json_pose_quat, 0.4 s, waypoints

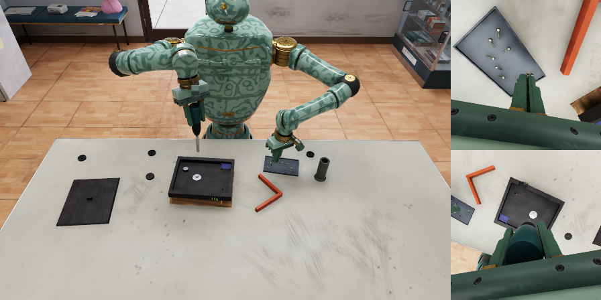R 541 -108 332, 20 13 -97, 54 -84 0, 37. L 451 197 61, -2 -11 -99, 51 -86 8, 2. Base. Camera 1406 -3 991, -74 -1 -68, -1 100 0
{"right": {"position": [0.541, -0.108, 0.332], "rotation": [0.035, -0.952, -0.280, -0.117], "gripper": 0.037}, "left": {"position": [0.451, 0.197, 0.061], "rotation": [0.050, 0.963, 0.265, -0.023], "gripper": 0.002}, "base": [0.000, 0.000, 0.000]}

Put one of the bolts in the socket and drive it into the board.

{"right": {"position": [0.542, -0.011, 0.330], "rotation": [0.043, -0.933, -0.338, -0.116], "gripper": 0.000}, "left": {"position": [0.470, 0.183, 0.073], "rotation": [0.182, 0.982, 0.038, -0.038], "gripper": 0.000}}
